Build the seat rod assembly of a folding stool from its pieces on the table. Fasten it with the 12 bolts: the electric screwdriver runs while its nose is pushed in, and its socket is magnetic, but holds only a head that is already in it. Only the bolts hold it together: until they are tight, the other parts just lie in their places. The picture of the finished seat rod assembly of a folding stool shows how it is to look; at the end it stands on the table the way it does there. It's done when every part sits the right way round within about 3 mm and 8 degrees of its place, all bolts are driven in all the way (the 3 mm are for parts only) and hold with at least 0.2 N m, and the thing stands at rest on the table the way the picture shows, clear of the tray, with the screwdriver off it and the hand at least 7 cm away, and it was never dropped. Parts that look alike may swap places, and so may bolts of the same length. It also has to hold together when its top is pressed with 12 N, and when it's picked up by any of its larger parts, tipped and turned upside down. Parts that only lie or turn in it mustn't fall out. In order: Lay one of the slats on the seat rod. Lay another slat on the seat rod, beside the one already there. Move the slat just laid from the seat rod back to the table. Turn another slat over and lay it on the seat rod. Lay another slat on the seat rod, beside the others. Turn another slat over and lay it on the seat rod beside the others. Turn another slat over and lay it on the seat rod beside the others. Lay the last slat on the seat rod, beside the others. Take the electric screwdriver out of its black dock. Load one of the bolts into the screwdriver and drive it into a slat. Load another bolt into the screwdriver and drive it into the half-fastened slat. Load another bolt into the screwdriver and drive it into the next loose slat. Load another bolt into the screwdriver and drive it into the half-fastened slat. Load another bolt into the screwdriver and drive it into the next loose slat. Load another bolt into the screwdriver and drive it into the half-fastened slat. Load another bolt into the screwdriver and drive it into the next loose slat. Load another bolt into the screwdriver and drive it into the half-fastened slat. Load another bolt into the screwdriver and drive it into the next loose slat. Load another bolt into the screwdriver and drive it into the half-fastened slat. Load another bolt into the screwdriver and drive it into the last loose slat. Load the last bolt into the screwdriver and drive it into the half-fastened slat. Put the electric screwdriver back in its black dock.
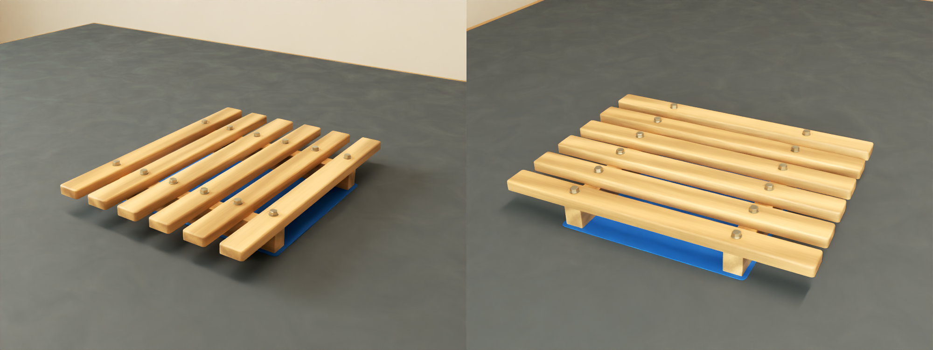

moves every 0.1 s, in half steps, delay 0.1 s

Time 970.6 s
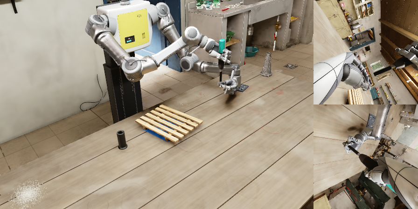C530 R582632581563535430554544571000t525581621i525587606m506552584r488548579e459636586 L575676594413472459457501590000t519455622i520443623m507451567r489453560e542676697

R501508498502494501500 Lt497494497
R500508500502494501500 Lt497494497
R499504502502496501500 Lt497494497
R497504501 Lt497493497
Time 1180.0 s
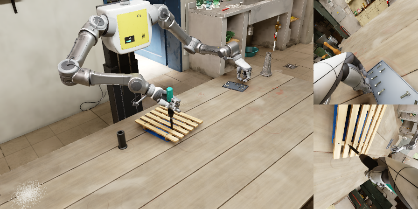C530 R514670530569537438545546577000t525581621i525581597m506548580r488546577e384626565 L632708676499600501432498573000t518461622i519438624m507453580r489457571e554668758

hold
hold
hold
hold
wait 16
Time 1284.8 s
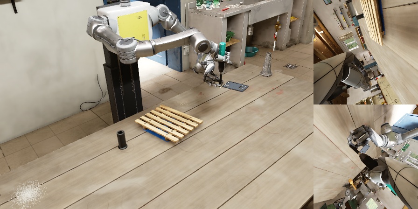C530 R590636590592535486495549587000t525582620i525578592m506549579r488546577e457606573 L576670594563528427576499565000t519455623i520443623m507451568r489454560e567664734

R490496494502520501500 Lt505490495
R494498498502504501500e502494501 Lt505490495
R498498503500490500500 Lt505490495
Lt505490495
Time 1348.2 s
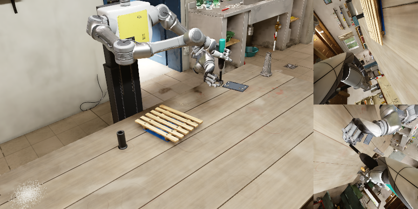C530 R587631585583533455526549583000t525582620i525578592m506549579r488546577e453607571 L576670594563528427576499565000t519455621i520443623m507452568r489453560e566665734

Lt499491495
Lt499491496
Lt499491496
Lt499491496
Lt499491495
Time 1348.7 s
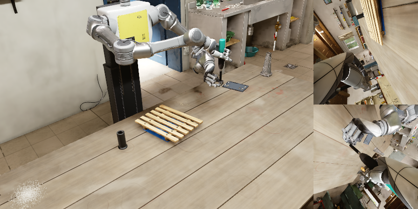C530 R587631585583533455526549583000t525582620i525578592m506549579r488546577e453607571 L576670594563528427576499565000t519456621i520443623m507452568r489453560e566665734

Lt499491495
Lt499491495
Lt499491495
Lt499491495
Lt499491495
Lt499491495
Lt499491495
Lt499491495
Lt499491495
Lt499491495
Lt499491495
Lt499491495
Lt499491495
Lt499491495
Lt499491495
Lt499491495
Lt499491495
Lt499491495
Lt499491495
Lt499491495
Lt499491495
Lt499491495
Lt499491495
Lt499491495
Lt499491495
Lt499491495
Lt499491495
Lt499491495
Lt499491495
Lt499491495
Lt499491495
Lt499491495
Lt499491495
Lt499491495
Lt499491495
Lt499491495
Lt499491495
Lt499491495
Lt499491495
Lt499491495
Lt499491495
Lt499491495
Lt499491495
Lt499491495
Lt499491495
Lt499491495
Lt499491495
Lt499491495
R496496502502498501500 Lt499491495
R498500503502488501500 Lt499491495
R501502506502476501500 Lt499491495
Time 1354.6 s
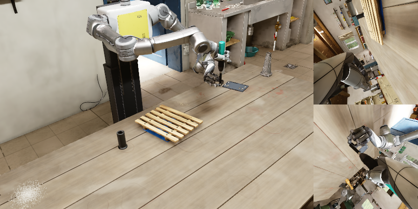C530 R589635590594533495488548587000t525582620i525578592m506549579r488546577e456603573 L576670594563528427576499565000t519456621i520443623m507452568r489453560e566664734

R500498500 Lt499491495
R501500503 Lt499491495
R501500506 Lt499491495
R501500506 Lt499491495
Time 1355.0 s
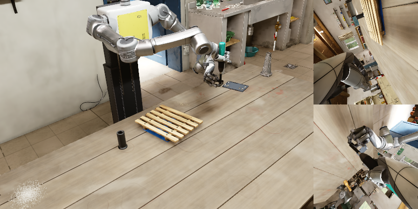C530 R590635590594533497486547587000t525582620i525578592m506549579r488546577e458605574 L576670594563528428576499565000t519456621i520443623m507452568r489453560e566664734

R498498506 Lt499491495
R494496506 Lt499491495
R492494505m500500495 Lt499491495
R491494503 Lt499491496i500504499
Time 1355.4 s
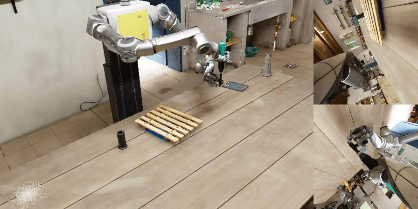C530 R590636591594533497486548587000t525582620i525578592m506549579r488546577e458605574 L576670594563528427576499565000t519456621i520443623m507452568r489453560e566664734

R490494501 Lt499491496
R492496497 Lt499491496
R495496497 Lt499491495
R498496496 Lt499491495i501505498
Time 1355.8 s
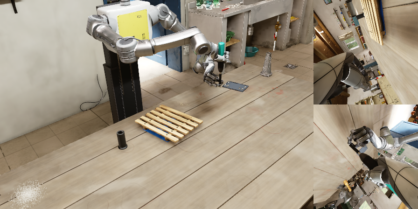C530 R589636591595532497487548587000t525582620i525578592m506549578r488546577e457605573 L575670594563528427576499565000t519456622i520443623m507452568r489453560e566664734

R498496499 Lt499491495
R500496500 Lt499491495
R501496503 Lt499491495
Lt499491495
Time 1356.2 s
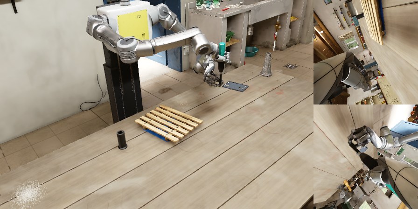C530 R590636591594533497487547587000t525583620i525578591m506549578r488546577e458606574 L576670594563528427576499565000t519456622i520443623m507452568r489453560e566664734

R495496504 Lt499491495
R492496505 Lt499491495
R492496505500496500500 Lt499491495
R492496505500492500500 Lt499491495
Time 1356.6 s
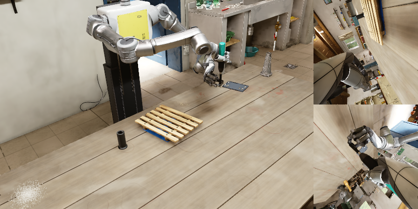C530 R590636591594533497487548587000t525583620i525578591m506549578r488546577e458606574 L576670594563528427576499565000t519456621i520443623m507452568r489453560e566664734

R496496502501490503500 Lt499491495
R499498502501488503500 Lt499491495
R501498506502486501500 Lt499491495
R500496507502488501500 Lt499491495
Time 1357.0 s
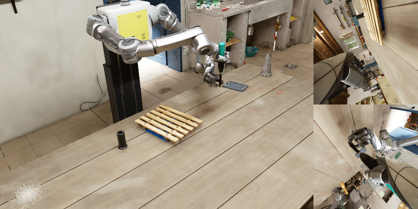C530 R590636592594533505479548585000t525583620i525578592m506549578r488546577e460607575 L576670594563528427576499565000t519456621i520443623m507452568r489453560e566664734

R496496502499502502500 Lt499491495
R493496496499516502500 Lt499491495
R489496491499524502500e480484483 Lt499491495
R489496491500528500500 Lt499491495
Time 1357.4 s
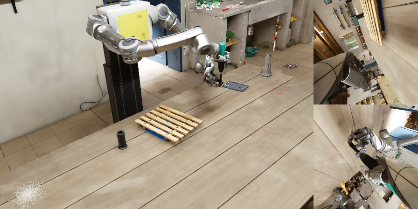C530 R590636591594533501482548586000t525583620i525578592m506549578r488546577e460607575 L576670594563528427576499565000t519456621i520443623m507452568r489453560e566664734

R491496492500526500500 Lt499491495
R492496495500522500500 Lt499491495
R496498500500506500500 Lt499491495
R497496505500490500500 Lt499491495
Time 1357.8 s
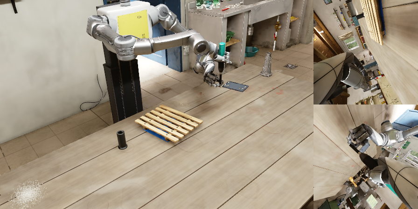C530 R589636589593533485498548588000t525583620i525578591m506549578r488546577e455602572 L576670594563528427576499565000t519456621i520443623m507452568r489453560e566665734

Lt499491495
Re508500505 Lt499491495
Lt499491495
R495496504 Lt499491495
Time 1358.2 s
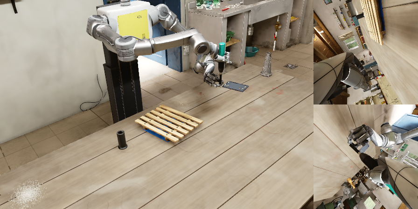C530 R590636590594533489493548588000t525583620i525578591m506549578r488546577e456603572 L576670594563528427576499565000t519456621i520443623m507452568r489453560e566664734

Lt499491495
Lt499491495
Lt499491495
Lt499491495
Lt499491495
Lt499491495
Lt499491495
Lt499491495
Lt499491495
Lt499491495
Lt499491495
Lt499491495
Lt499491495
Lt499491495
Lt499491495
Lt499491495
Lt499491495
Lt499491495
Lt499491495
Lt499491495
Lt499491495
Lt499491495
Lt499491495
Lt499491495
Lt499491495
Lt499491495
Lt499491495
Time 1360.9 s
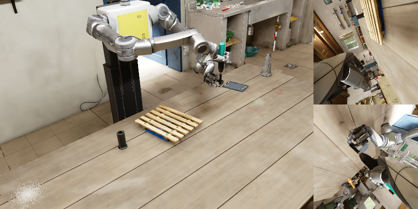C530 R589636590594533489493548588000t525583620i525578591m506549578r488546577e456603572 L576670594563528427576499565000t519456621i520443623m507452568r489453560e566664734

Lt499491495
Lt499491495
Lt499491495
Lt499491495
Lt499491495
Lt499491495
Lt499491495
Lt499491495
Lt499491495
Lt499491495
Lt499491495
Lt499491495
Lt499491495
Lt499491495
Lt499491495
Lt499491495
Lt499491495
Lt499491495
Lt499491495
Lt499491495
Lt499491495
Lt499491495
Lt499491495
Lt499491495
Lt499491495
Lt499491495
Lt499491495
Lt499491495
Lt499491495
Lt499491495
Lt499491495
Lt499491495
Lt499491495
Lt499491495
Lt499491495
Lt499491495
Lt499491495
Lt499491495
Lt499491495
Lt499491495
Lt499491495
Lt499491495
Lt499491495
Lt499491495
Lt499491495
Lt499491495
Lt499491495
Lt499491495
Lt499491495
Lt499491495
Lt499491495
Lt499491495
Lt499491495
Lt499491495
Lt499491495
Lt499491495
Lt499491495
Lt499491495
Lt499491495
Lt499491495
Lt499491495
Lt499491495
Lt499491495
Lt499491495
Lt499491495
Lt499491495
Lt499491495
Lt499491495
L497498501t499492496i500504499
Lt499496498i500502499
Lt500501500i501500500
L497500501i500499500
L498502503t500499500i500499500
Lt500500499
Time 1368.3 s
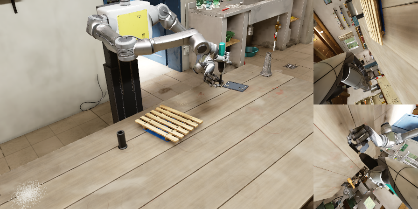C530 R589636590594533489493548588000t525583620i525578592m506549578r488546577e456603572 L576670594563528427576499565000t519457621i520442623m507452568r489453560e566664734

L495498504t500501500i500499500
L495498504t499505500i499495500
R496496502501498503500 Lt499507501i499493501m500501505r500502505
Lm500502508r500503507
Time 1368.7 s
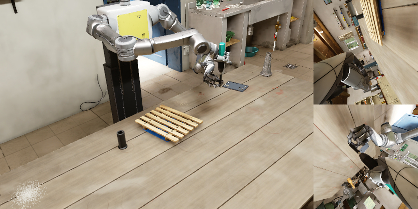C530 R589636590594533489493548588000t525583620i525578591m506549578r488546577e456603572 L575671594563528427576499565000t518459621i519439623m507452568r489453560e565665734

Lt499504501m500501509r500503507
R496496500 Lm500500507r500501506
Lm500499504
Lr500500503
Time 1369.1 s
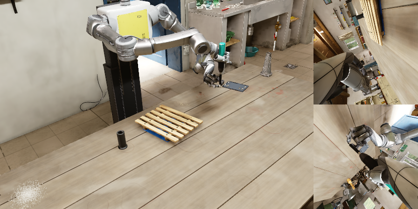C530 R590636590594533490492548588000t525583620i525578591m506549578r488546577e456603573 L576671594563528427576499565004t517464622i519434624m507453578r489456569e565665734

Lm500500501
Lm500500501
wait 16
L493496503
R500492496 L484492514
R504490486 L478488526t500498500i500502500
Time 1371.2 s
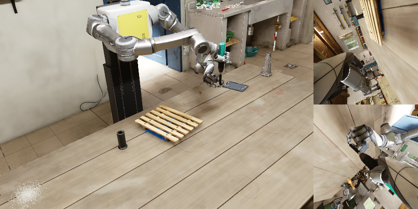C530 R590636590594533490492548588000t525583620i525578591m506549578r488546577e456603572 L575670594563528427576499565004t517464622i519434624m507453580r489457571e565665734

R500490478500502500500 L482492543500492507500i500501500
R488492474500504500500 L491496554499482516500t500495498i500505498m500500499r500500499
R464496479500506500500 L505504551500476522500t501492497i501508496m500500496r500500497
R439502487502508501500e447492468 L521508542499474523500t501490497i502510496
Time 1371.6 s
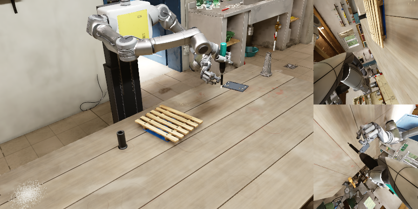C530 R590635585594533489494548588000t525583620i525578591m506549578r488546577e456604573 L573670603565532431571504570001t518462622i519436624m507453580r489456571e561668742

R428508490501508503500 L526512538499474523500t500493498m500500496r500500497
R427510491499506502500 L527512536499472523500t499504502i499496503m500500502r500500503
R431514493500506500500e436498473 L528512537498472525500m500501504r500500503
R432514492502506501500 L531512537498472525500m499500505
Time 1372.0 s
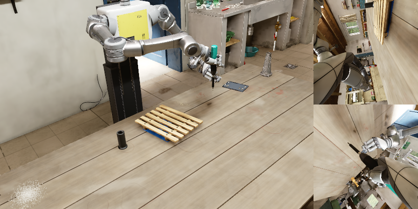C530 R576637582593533484498548588000t525583620i525578591m506549578r488546577e442602565 L579673612570544444555516582000t519456620i520442621m507453575r489457568e552674747

R431512489502506501500 L531512537499472523500
R431510489500506500500 L529512536499472523500
R430510491499508502500e437496483 L529512536501472524500
R428512494501508503500 L529510536499472523500e469520489
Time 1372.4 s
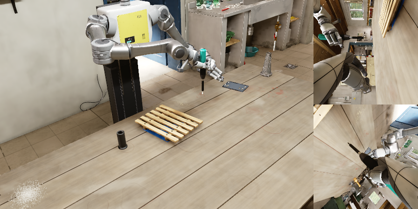C530 R562640580592532479503548588000t525583620i525578591m506549578r488546577e428601560 L587677621570557458534525591000t518460622i519438624m506453580r489456571e545679748

R428510494502506501500 L529512536499472523500
R429508492500506500500 L529512536498472525500
R427516491502506501500 L531516537500472526500
R431512489502508501500 L533512538501472524500
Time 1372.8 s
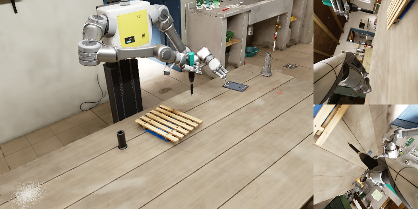C530 R547643577591533474508548587000t525583620i525578591m506549578r488546577e413601558 L594681630565570471510530595000t518460622i519438624m506453580r489456571e539682748

R433514490500508500500 L533514538501472524500
R431516493500506500500 L533516538499474523500
R431514493500506500500 L534514536499474523500
R433512493501508503500 L533512538500472526500
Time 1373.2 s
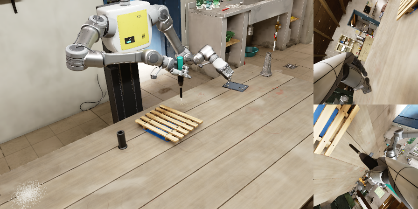C530 R532647575589533469513548587000t525583620i525578591m506549578r488546577e397605558 L601685639555582483485530594000t518460622i519438624m506453580r489456571e536684746

R434512491501508503500 L534512536500472526500
R433512490500506500500 L534512536501472524500
R430512491500506500500 L534510536499474523500
R431512493502508501500 L533510538499474523500
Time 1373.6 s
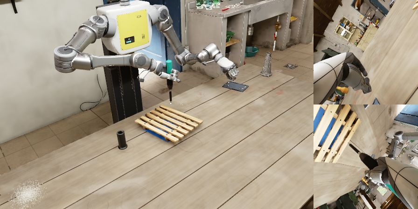C530 R517650572587533464517548586000t525583620i525578591m506549578r488546577e383607561 L609690648541591493461525589000t518460622i519438624m506453580r489456571e536684743

R434512496502508501500 L534512539501472524500
R438514493500508500500 L534514539501472524500
R441520493500506500500 L536514540499474523500
R447526494500506500500 L536514540499474523500
